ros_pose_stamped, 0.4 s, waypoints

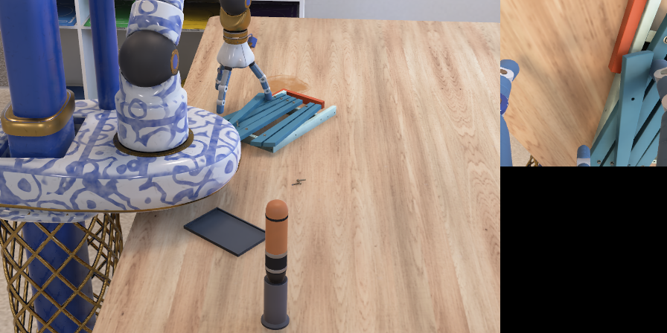R 185 451 48, 0 0 -100, 60 -80 0, 142, tips 0 -82 147, 71 41 146, -71 41 147. Base. Camera 354 -1466 903, -6 87 -48, 100 7 0
pose: {position: {x: 0.1852, y: 0.4507, z: 0.0478}, orientation: {x: -0.948, y: -0.317, z: 0.001, w: 0.001}}
gripper: {position: 0.1421}
thumb: {thumb_x: 0.0000, thumb_y: -0.0823, thumb_z: 0.1468}
index: {index_x: 0.0711, index_y: 0.0410, index_z: 0.1465}
middle: {middle_x: -0.0707, middle_y: 0.0407, middle_z: 0.1469}
base: {forward: 0.0000, left: 0.0000, turn_left: 0.000}

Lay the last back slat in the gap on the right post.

pose: {position: {x: 0.1821, y: 0.4504, z: 0.0473}, orientation: {x: -0.944, y: -0.330, z: 0.001, w: 0.001}}
thumb: {thumb_x: 0.0000, thumb_y: -0.0815, thumb_z: 0.1470}
index: {index_x: 0.0715, index_y: 0.0406, index_z: 0.1468}
middle: {middle_x: -0.0706, middle_y: 0.0407, middle_z: 0.1469}
base: {forward: -0.0001, left: 0.0005, turn_left: 0.000}
